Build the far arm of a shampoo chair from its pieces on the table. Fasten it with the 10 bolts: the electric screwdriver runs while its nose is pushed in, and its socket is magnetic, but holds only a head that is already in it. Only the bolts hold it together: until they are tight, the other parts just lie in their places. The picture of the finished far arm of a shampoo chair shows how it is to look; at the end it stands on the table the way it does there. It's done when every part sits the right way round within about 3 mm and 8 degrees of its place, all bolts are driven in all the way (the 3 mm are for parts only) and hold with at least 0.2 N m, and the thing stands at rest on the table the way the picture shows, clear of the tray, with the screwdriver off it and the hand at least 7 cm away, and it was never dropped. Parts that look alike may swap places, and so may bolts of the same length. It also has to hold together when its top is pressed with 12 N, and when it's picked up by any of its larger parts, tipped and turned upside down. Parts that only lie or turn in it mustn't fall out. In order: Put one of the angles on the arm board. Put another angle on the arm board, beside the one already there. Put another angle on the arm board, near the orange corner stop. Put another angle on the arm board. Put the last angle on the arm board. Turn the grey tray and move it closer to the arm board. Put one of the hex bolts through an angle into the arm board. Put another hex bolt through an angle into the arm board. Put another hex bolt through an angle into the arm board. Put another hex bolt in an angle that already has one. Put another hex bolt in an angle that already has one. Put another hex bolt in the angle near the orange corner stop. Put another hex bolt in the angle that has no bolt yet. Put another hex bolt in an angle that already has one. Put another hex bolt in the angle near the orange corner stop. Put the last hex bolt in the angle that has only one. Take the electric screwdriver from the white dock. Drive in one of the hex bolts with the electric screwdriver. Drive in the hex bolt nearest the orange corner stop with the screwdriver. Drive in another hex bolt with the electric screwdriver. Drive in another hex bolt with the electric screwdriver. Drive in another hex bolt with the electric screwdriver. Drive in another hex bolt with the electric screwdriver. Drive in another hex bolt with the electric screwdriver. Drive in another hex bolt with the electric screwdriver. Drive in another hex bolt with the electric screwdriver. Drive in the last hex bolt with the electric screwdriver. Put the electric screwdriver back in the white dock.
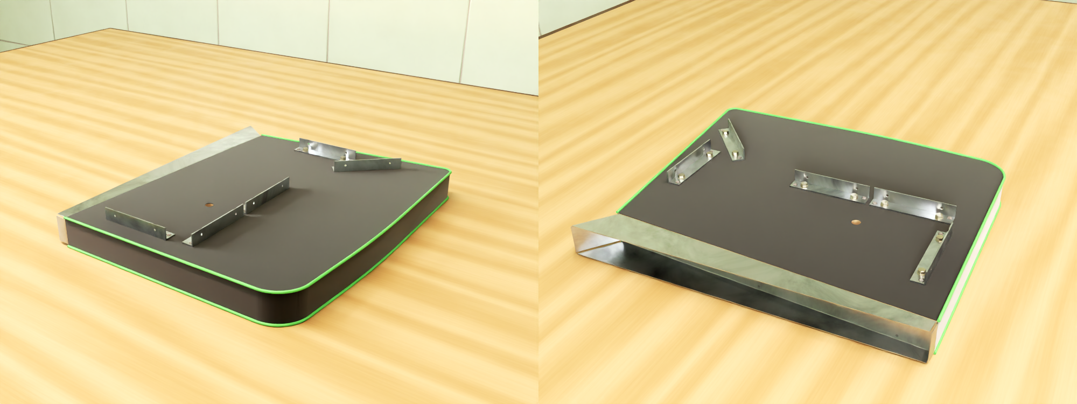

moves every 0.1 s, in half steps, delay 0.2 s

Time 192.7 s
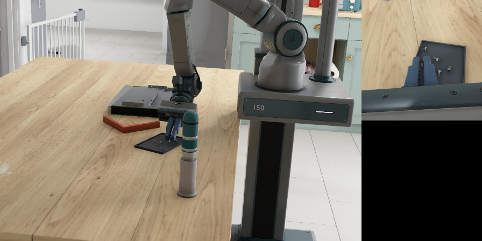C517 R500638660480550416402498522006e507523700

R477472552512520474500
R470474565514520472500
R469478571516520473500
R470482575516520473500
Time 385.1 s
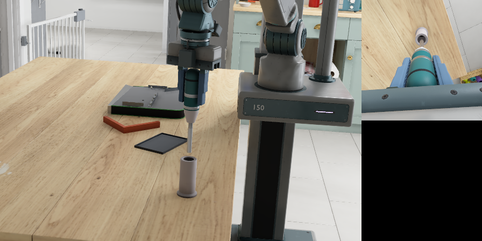C517 R513590578500600499590500455036e555514652

R500498502
hold
Re493498505
hold
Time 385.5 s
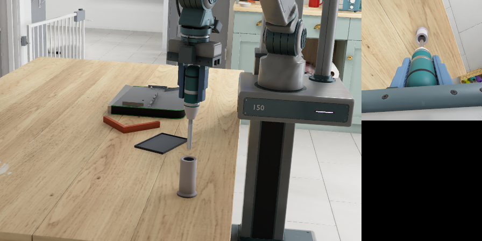C517 R512588578500600500590500455036e556514652

hold
hold
hold
hold
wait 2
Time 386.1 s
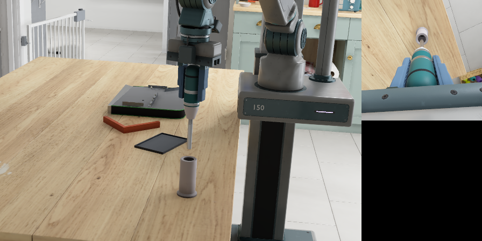C517 R512588578500600500590500455036e555514652

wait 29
R500496500
R498484510498498500500
R493468525496498497500
R483462552493496496500
R474470574491494496500
R473478590493492494500
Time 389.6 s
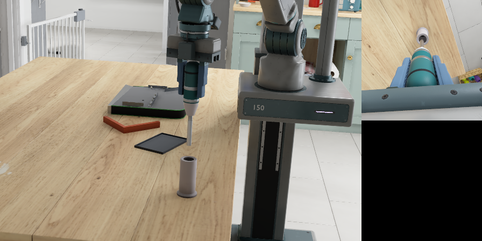C517 R512586579500600499590499456036e555511655

R472482594493494494500
R472488592493496496500
R470494594495494497500
R472496596495494497500
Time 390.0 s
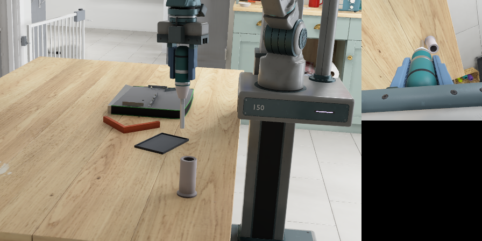C517 R506580598505600492592493461036e554499669

R472498596495496497500
R473498599496496497500
R472500596496496497500
R472502596496498497500
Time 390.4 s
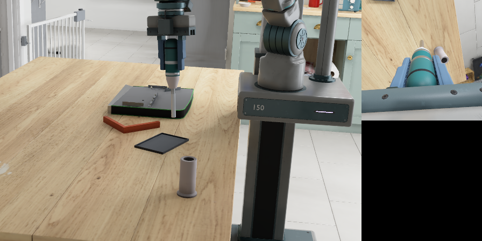C517 R500580619507599487593489465036e553491683

R473502597498498498500
R473502599498498498500
R473504601
R474504603
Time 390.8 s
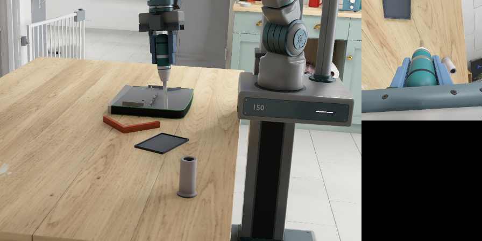C517 R494581640510598485593486467036e553487693

R477504599500500500500
R475506597
R473508597
R475512599
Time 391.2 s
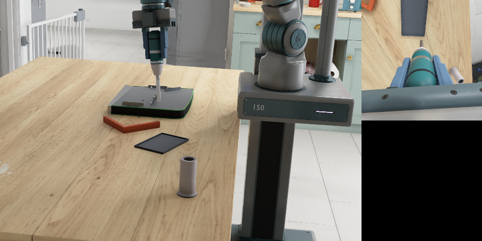C517 R488582661510598484593485468036e554485701

R477514601502500500500
R479514600504502503500
R479512600505504503500
R479514598505504503500
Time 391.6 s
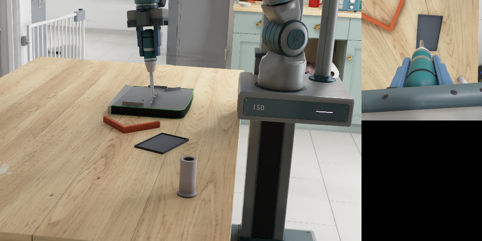C517 R483585682510598484594485468036e552485706

R480518596505504503500
R480522596505504503500
R481522598507506504500
R481526598509506504500
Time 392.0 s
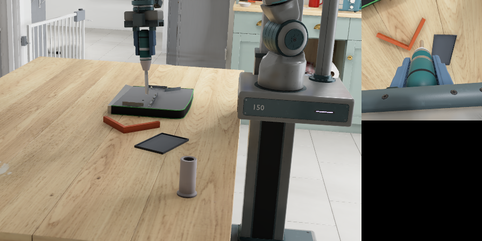C517 R478589704508599487593488465036e549485711

R482530596509506504500
R481542590511508506500
R485552583512510509500
R490544555509508506500
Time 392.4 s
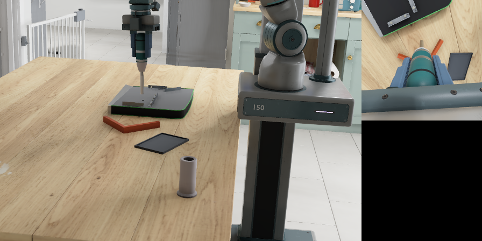C517 R475594722505600492592492461036e543488714

R497526524
R499510504
R500502498
hold
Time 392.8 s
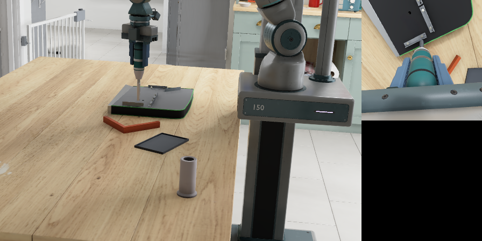C517 R472604737501600499590499455036e537491716

hold
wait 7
R502498500
R507500506502500500500
R512502513502500502500
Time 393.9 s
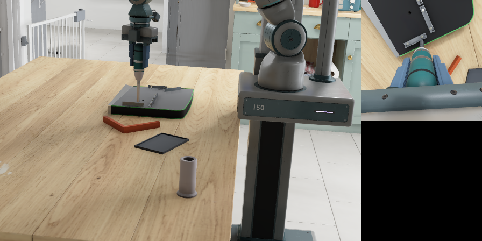C517 R472605737500600499590499456036e537491716

R512502513
R507502508
R502504502
R500506500
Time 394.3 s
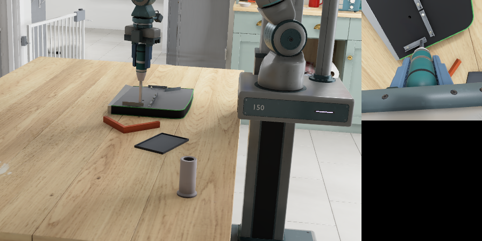C517 R474605739499600499590500455036e538490717

R502504500
R502502500
R500502500
hold
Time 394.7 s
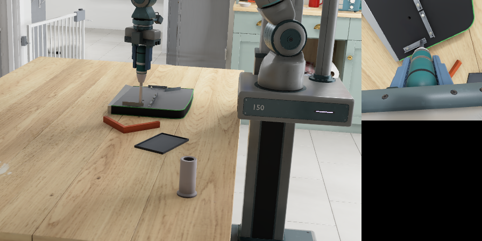C517 R474607739499600499590500456036e537491717

hold
hold
hold
hold
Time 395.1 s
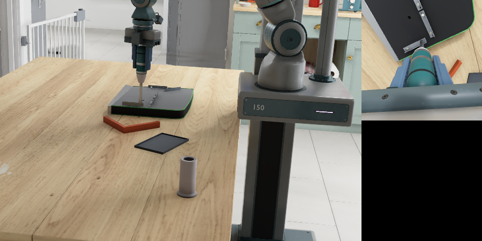C517 R474607739499600499590500456036e537491717

hold
R500500500500508500500
R500500502500522500500
R500500502500532498500
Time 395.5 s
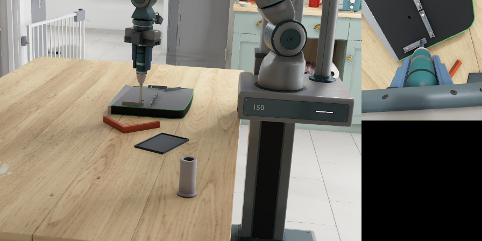C517 R474607739499600499589500455036e537491717

R500500500502538498500
R500500500502538500500
R502500500502538500500
R502500500502538498500
